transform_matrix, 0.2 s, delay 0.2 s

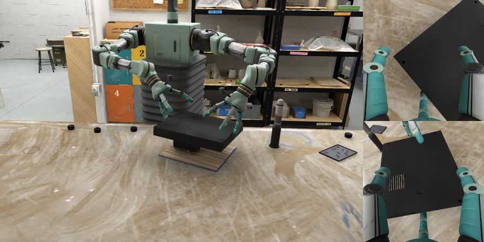R 505 236 184, 16 74 -66, 72 -54 -43, 142, tips 0 -82 147, 71 41 147, -71 41 146. L 566 457 172, 40 -42 -82, -35 -89 28, 142, tips 0 82 147, 71 -41 147, -71 -41 147. Base. Camera 1654 731 641, -86 -35 -38, -38 92 1
right matrix: 0.673 0.721 0.164 0.505 0.402 -0.543 0.737 0.236 0.621 -0.430 -0.655 0.184; gripper: 0.142; thumb: 0.000 -0.082 0.147; index: 0.071 0.041 0.147; middle: -0.071 0.041 0.146
left matrix: 0.847 -0.354 0.398 0.566 -0.176 -0.891 -0.419 0.457 0.502 0.284 -0.817 0.172; gripper: 0.142; thumb: 0.000 0.082 0.147; index: 0.071 -0.041 0.147; middle: -0.071 -0.041 0.147
base: 0.000 0.000 0.000

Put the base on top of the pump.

right matrix: 0.685 0.711 0.161 0.506 0.364 -0.525 0.769 0.244 0.631 -0.469 -0.618 0.167; gripper: 0.133; middle: -0.039 0.017 0.152
left matrix: 0.866 -0.321 0.383 0.568 -0.133 -0.887 -0.443 0.445 0.482 0.332 -0.811 0.152; gripper: 0.133; middle: -0.056 -0.007 0.150
base: 0.000 0.000 0.001
